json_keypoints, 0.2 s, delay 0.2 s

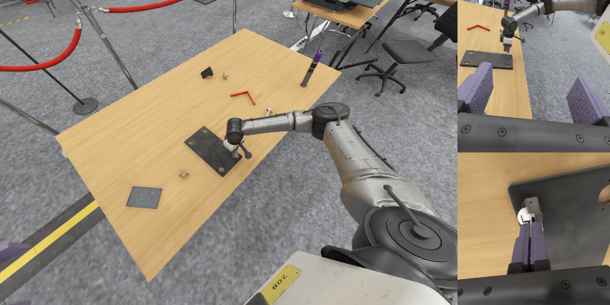R 500 -277 829, 1 0 -100, -20 98 0, 0. L 381 318 1169, 0 -100 -9, -100 0 7, 94. Base. Head -36 62. Camera 212 -37 1512, 37 -27 -89, -59 -81 0
{"right": {"points": [498.4, -277.4, 948.5, 501.9, -287.1, 828.5, 497.9, -267.1, 828.5]}, "left": {"points": [381.0, 437.2, 1180.2, 323.8, 317.5, 1172.9, 437.5, 317.9, 1165.4]}, "base": [0.0, 0.0, 0.000], "head": [-0.628, 1.090]}

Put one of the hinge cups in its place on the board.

{"right": {"points": [475.0, -282.2, 938.2, 497.6, -288.0, 820.0, 493.7, -268.4, 820.0]}, "left": {"points": [380.9, 437.2, 1180.4, 323.7, 317.5, 1173.1, 437.5, 317.9, 1165.6]}}
